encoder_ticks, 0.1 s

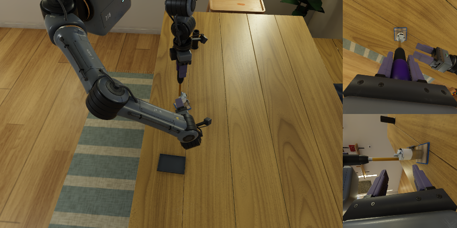R joints 77 40 -118 70 -37 74 -89, 437 -171 110, -46 83 -31, 38 -13 -92, 60. L joints 99 -4 -95 89 -85 9 37, 405 -93 246, 0 0 -100, 57 -82 0, 35. Torso joints 738. Base. Camera 617 -759 918, -21 54 -81, 93 36 0
2923,2506,702,2846,1630,2887,1030,60,3177,2001,971,3055,1084,2155,2473,35,738,0,0,2048

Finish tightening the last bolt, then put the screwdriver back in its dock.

2922,2506,702,2846,1630,2888,1030,60,3177,2002,970,3058,1084,2153,2474,25,738,0,0,2048
